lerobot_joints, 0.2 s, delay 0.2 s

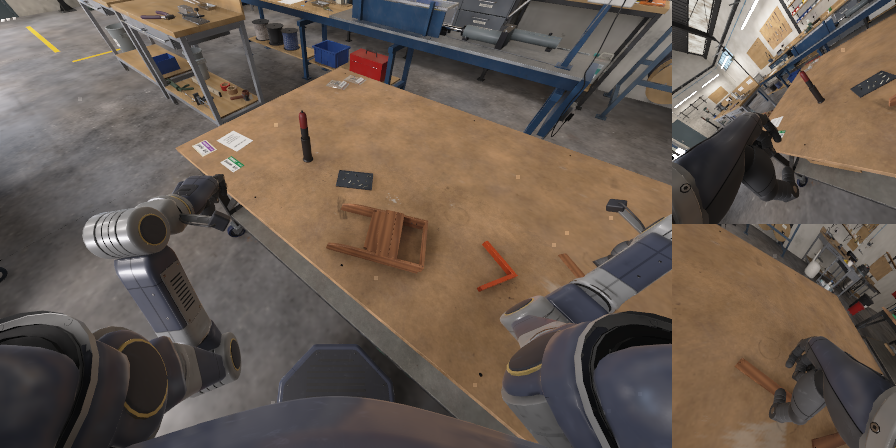R joints 59 45 3 61 -10 -69 13, 371 -737 112, 2 -1 -100, 27 -96 1, 21, tips 17 22 106, 17 72 108, 6 44 74, -10 40 66, -21 39 60. L joints 31 16 -10 132 19 -92 -8, 449 266 254, 34 0 -94, -94 0 -34, 26, tips 16 -19 106, 16 -75 108, 6 -44 74, -10 -40 66, -21 -39 60. Torso joints 579. Base. Head 0 55. Camera 105 -2 669, 57 0 -82, 0 -100 0
{"right_j1.pos": 58.7, "right_j2.pos": 45.4, "right_j3.pos": 3.0, "right_j4.pos": 61.0, "right_j5.pos": -9.7, "right_j6.pos": -69.1, "right_j7.pos": 13.4, "right_grip.pos": 22, "right_thumb_x.pos": 16.7, "right_thumb_y.pos": 21.5, "right_thumb_z.pos": 106.2, "right_index_x.pos": 16.8, "right_index_y.pos": 72.1, "right_index_z.pos": 107.8, "right_middle_x.pos": 6.1, "right_middle_y.pos": 43.7, "right_middle_z.pos": 74.1, "right_ring_x.pos": -9.9, "right_ring_y.pos": 40.5, "right_ring_z.pos": 66.2, "right_little_x.pos": -21.0, "right_little_y.pos": 38.9, "right_little_z.pos": 59.7, "left_j1.pos": 30.7, "left_j2.pos": 16.1, "left_j3.pos": -10.4, "left_j4.pos": 132.3, "left_j5.pos": 19.1, "left_j6.pos": -92.0, "left_j7.pos": -8.4, "left_grip.pos": 27, "left_thumb_x.pos": 16.0, "left_thumb_y.pos": -18.6, "left_thumb_z.pos": 106.2, "left_index_x.pos": 16.2, "left_index_y.pos": -75.2, "left_index_z.pos": 107.7, "left_middle_x.pos": 6.3, "left_middle_y.pos": -43.7, "left_middle_z.pos": 74.3, "left_ring_x.pos": -10.1, "left_ring_y.pos": -39.8, "left_ring_z.pos": 66.2, "left_little_x.pos": -21.5, "left_little_y.pos": -39.4, "left_little_z.pos": 59.6, "t1.pos": 578.8, "forward.pos": 0.0, "left.pos": 0.0, "turn_left.pos": 0.0, "pan.pos": -0.1, "tilt.pos": 54.9}

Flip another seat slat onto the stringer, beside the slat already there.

{"right_j1.pos": 59.8, "right_j2.pos": 49.1, "right_j3.pos": 3.2, "right_j4.pos": 44.1, "right_j5.pos": -14.8, "right_j6.pos": -58.0, "right_j7.pos": 20.8, "right_grip.pos": 23, "right_thumb_x.pos": 16.7, "right_thumb_y.pos": 21.4, "right_thumb_z.pos": 106.2, "right_index_x.pos": 16.8, "right_index_y.pos": 72.1, "right_index_z.pos": 107.8, "right_middle_x.pos": 6.1, "right_middle_y.pos": 43.2, "right_middle_z.pos": 74.0, "right_ring_x.pos": -9.9, "right_ring_y.pos": 40.5, "right_ring_z.pos": 66.2, "right_little_x.pos": -20.8, "right_little_y.pos": 38.9, "right_little_z.pos": 59.8, "left_j1.pos": 30.7, "left_j2.pos": 16.2, "left_j3.pos": -10.3, "left_j4.pos": 132.2, "left_j5.pos": 19.1, "left_j6.pos": -92.0, "left_j7.pos": -8.4, "left_grip.pos": 27, "left_thumb_x.pos": 16.7, "left_thumb_y.pos": -18.1, "left_thumb_z.pos": 106.4, "left_index_x.pos": 16.1, "left_index_y.pos": -75.0, "left_index_z.pos": 107.7, "left_middle_x.pos": 6.3, "left_middle_y.pos": -43.7, "left_middle_z.pos": 73.7, "left_ring_x.pos": -10.1, "left_ring_y.pos": -39.9, "left_ring_z.pos": 66.3, "left_little_x.pos": -21.5, "left_little_y.pos": -38.8, "left_little_z.pos": 59.8, "t1.pos": 578.8, "forward.pos": 0.0, "left.pos": 0.0, "turn_left.pos": 0.0, "pan.pos": -0.1, "tilt.pos": 54.9}
